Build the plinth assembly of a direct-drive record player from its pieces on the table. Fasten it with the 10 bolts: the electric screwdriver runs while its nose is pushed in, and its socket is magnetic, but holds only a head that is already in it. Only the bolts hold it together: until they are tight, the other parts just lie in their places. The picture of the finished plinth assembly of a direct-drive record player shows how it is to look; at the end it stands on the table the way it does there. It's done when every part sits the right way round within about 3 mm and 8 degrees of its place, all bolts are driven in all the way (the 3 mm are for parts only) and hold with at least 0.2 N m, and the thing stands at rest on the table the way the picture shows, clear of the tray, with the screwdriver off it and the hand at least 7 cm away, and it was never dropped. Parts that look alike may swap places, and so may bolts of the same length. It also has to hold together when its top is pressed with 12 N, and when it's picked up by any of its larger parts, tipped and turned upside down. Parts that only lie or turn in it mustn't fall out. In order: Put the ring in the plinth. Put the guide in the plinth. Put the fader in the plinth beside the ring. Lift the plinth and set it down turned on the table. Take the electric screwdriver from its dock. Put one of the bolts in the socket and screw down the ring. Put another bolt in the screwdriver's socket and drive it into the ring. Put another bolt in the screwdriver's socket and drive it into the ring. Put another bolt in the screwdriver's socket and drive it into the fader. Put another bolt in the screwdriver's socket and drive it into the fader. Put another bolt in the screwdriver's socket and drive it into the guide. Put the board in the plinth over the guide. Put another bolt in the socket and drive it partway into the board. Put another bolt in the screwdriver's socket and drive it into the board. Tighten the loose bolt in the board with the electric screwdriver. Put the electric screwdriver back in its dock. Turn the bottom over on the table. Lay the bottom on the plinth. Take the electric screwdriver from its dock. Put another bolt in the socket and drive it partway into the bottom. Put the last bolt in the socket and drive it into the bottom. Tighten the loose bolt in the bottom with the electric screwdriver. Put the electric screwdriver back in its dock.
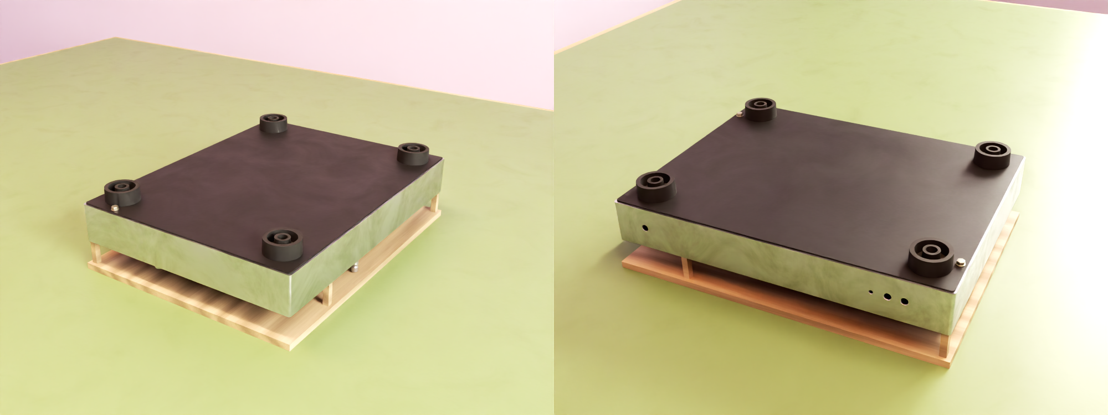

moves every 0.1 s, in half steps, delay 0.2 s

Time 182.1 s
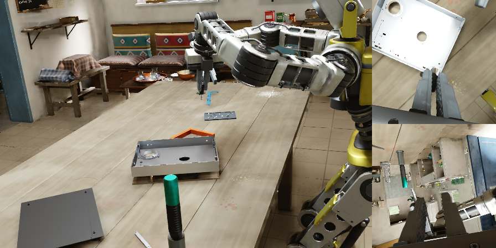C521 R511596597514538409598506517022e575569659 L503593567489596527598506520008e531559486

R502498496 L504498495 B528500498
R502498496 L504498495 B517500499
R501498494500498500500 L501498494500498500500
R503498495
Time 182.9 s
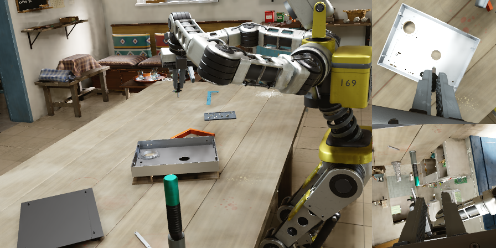C521 R495596605514538408598506517022e558569666 L486593576489596527598506519008e514560495

R500500500
hold
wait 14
L495514496498502499500
L492532489494504499500
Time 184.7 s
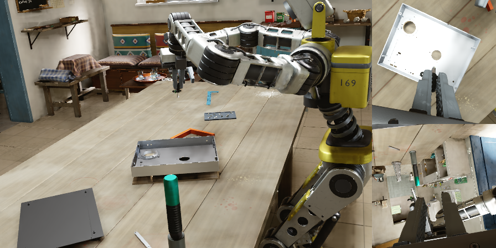C521 R495596605514538408598506517022e558569666 L486593576489596527598506519008e514560495

L485558484488506497500
L480578482484508497500
L477590478482508496500
L479592474480510495500
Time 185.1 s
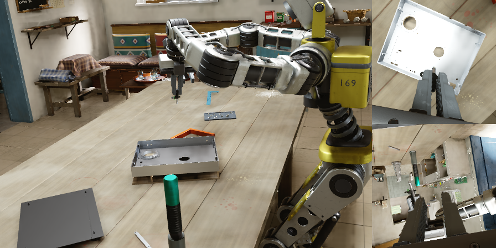C521 R495596605514538408598506517022e558569666 L484602573492597521599505516008e512563496

L477592474480510495500e487518514
L475592474482510496500
L476592475481510498500
L479590474481510498500
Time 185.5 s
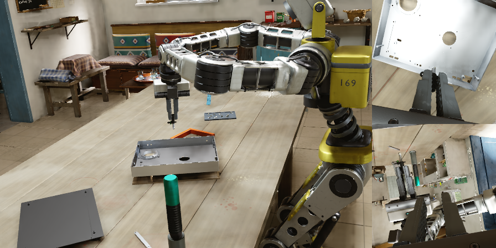C521 R494596605514538408598506517022e558569666 L479623568497600507600503508008e509568499

L483578476484508497500
L486566478488506497500
L490550484492504498500
L495538487e497506505
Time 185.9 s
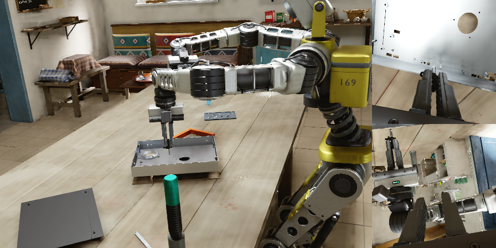C521 R494596605514538408598505517022e558569666 L475639563499600496600501501008e507572502

L498528490
L499520493
L500514496
hold
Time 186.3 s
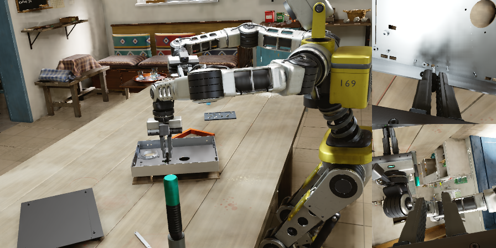C521 R495596605514538408598505517022e558569666 L473649560500600492600500499008e506575503

hold
hold
hold
hold
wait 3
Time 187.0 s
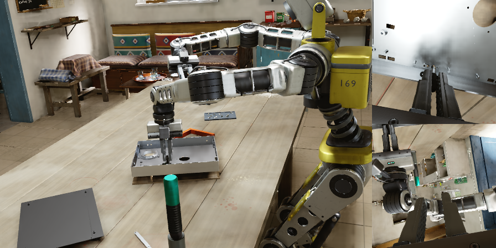C521 R495596605514538408598506517022e558569666 L473650560500600492600500500008e506575503

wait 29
L498502499
L499502497499500502500
L499504497
L498504499
L500506500
hold
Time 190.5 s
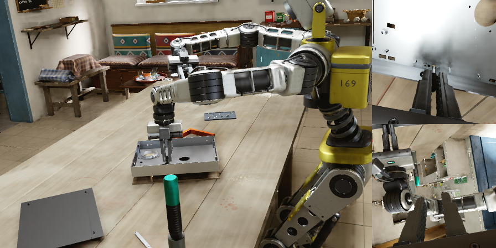C521 R495596605514538408598506517022e558569666 L473651559499600492600501500008e506575503

L502504501
L499506502
L499506502
hold
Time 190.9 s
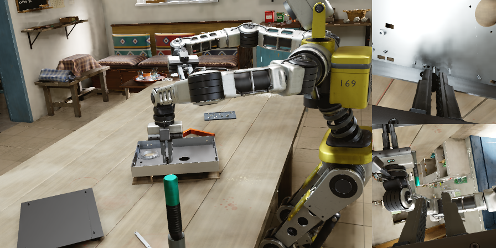C521 R495596605514538408598506517022e558569666 L473652559499600492600501500008e506576503

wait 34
L500506500
L500514500
L500518500
L500518500
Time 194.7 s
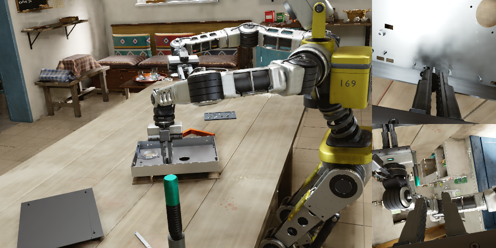C521 R495596605514538408598506517022e558569666 L473653559499600492600501500008e506576504

L500516500
L501512498
L501508498
hold
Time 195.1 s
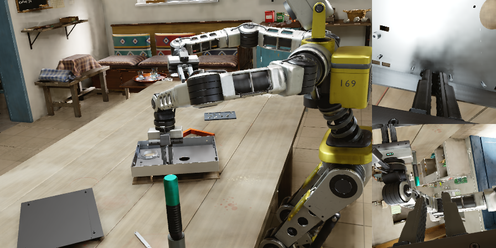C521 R495596605514538408598506517022e558569666 L473656559499600492600501500008e506577504

hold
hold
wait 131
L500502500500500500515
L500502500500500500508
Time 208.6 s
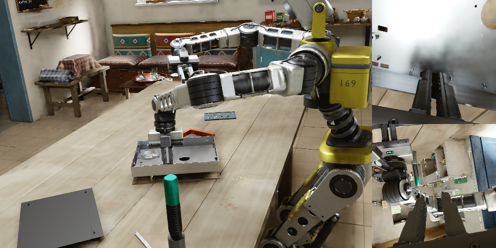C521 R495596605514538408598506517022e558569666 L473657559499600492600501500008e506578504

hold
hold
hold
hold
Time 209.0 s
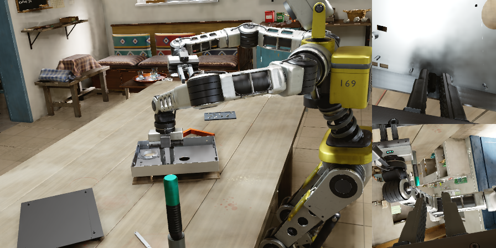C521 R495596605514538408598506517022e558569666 L473658559499600492600501500016e506578504

L500498500
L499484502
L499468502
L495464482500496500500
L490470457500490500500
L486484433502486501500
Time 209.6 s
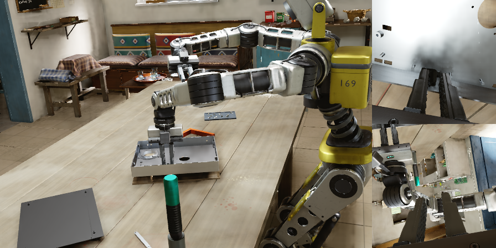C521 R495596605514538408598506517022e558569666 L473652558499600492600501501016e507576502

L484496417503484499504
L482504409503482499500
L483506407502482501500e537502451
L483506407502482501500
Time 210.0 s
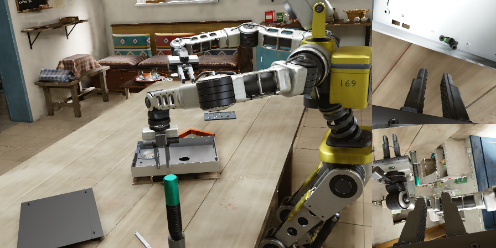C521 R495596605514538408598506517022e558569666 L470650544500600493599501511020e511576494

L483506410502484501500
L483506412502484501500
L483506412502482501500
L483504410502482501500
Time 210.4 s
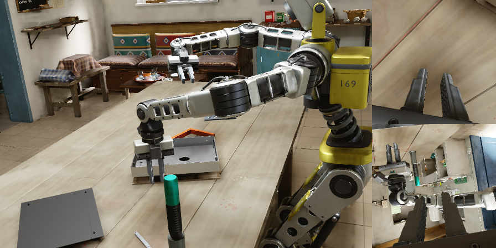C521 R495596605514538408598506517022e558569666 L465652522500600495597501525020e521578482

L483504410502482501500
L481504411502482501500
L481504411502484501504
L481502411502484501500
